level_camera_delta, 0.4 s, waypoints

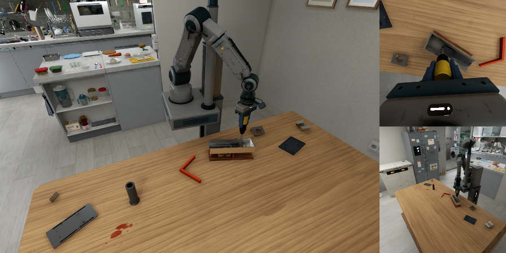R 271 592 834, 1 100 -2, -79 0 -62, 34. Base. Camera 811, -1 59 81, 100 2 0

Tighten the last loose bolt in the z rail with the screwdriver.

R499503500501500500466 B500500501
